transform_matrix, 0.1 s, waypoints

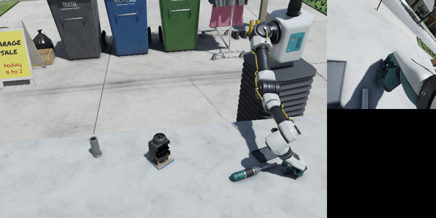R 616 -291 756, 0 0 -100, 36 93 0, 5, tips 17 33 106, 18 63 107, 7 44 73, -10 41 64, -21 39 58. Base. Camera 1325 -998 1750, -80 16 -58, 24 97 -6
matrix: -0.933 0.360 -0.004 0.616 0.360 0.933 0.000 -0.291 0.004 -0.001 -1.000 0.756; gripper: 0.005; thumb: 0.017 0.033 0.106; index: 0.018 0.063 0.107; middle: 0.007 0.044 0.073; ring: -0.010 0.041 0.064; little: -0.021 0.039 0.058
base: 0.000 0.000 0.000

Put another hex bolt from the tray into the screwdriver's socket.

matrix: -0.932 0.363 -0.001 0.616 0.363 0.932 -0.004 -0.291 -0.001 -0.004 -1.000 0.772; index: 0.018 0.063 0.108; ring: -0.010 0.041 0.066; little: -0.021 0.039 0.059
base: 0.001 0.000 -0.001
